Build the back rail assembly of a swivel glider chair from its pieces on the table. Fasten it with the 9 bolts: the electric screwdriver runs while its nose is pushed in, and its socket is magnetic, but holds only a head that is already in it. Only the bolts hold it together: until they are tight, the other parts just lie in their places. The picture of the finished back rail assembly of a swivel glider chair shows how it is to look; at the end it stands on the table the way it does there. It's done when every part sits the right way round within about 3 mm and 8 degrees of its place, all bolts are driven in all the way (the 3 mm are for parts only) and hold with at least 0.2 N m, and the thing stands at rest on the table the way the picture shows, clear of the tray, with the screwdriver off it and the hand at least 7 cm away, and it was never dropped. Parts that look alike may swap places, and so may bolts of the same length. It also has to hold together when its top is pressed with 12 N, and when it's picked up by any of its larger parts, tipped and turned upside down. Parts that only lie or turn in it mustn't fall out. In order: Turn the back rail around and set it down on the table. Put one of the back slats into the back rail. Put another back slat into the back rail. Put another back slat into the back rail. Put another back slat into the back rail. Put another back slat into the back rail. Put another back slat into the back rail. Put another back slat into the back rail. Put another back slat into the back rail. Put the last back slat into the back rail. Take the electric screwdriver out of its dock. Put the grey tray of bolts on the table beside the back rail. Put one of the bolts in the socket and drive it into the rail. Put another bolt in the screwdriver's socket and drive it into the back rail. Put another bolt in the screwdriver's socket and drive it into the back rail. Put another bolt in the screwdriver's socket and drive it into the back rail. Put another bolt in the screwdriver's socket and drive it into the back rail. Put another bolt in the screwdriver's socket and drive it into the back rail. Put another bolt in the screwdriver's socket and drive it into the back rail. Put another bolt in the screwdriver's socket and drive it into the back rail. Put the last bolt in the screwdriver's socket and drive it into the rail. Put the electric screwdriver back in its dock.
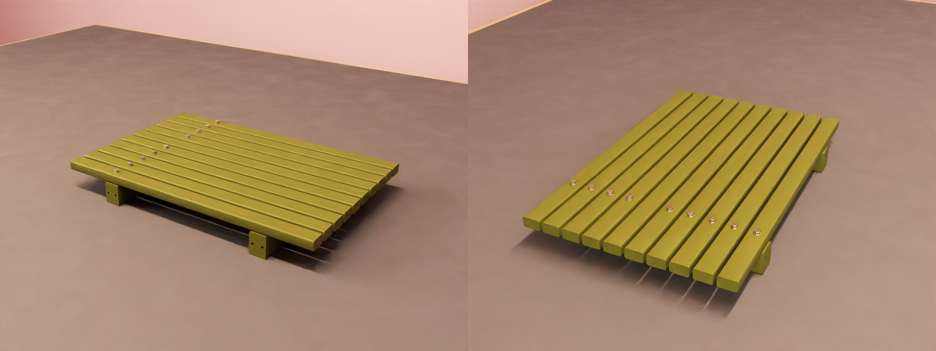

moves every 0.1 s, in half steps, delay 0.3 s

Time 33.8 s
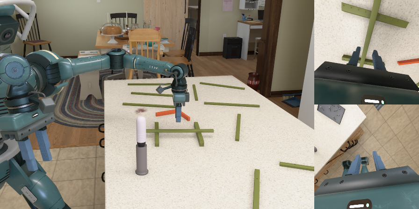C520 R440594405516599494465500407037e366554374 L528636573500600499499501600036e459575602

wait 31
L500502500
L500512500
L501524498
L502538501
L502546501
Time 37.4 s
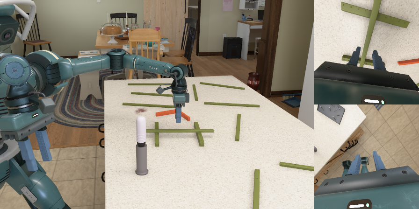C520 R440594405516599494464500407037e366554374 L528637573500600499499501600036e459575602

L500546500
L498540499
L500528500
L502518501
